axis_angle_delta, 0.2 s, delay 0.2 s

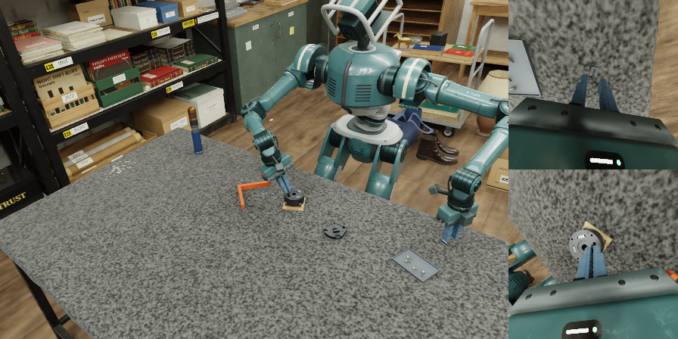R 491 -36 841, -16 30 -94, 91 -32 -26, 4. L 363 496 795, 0 0 -100, -88 48 0, 21. Base. Camera 1412 636 1671, -63 -56 -54, -63 78 -7

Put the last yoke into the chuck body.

right position: 0.0 0.0 -0.5; rotation: 0.93 -0.37 0.04 0.9; gripper: 0.0
left position: 0.0 0.0 -1.9
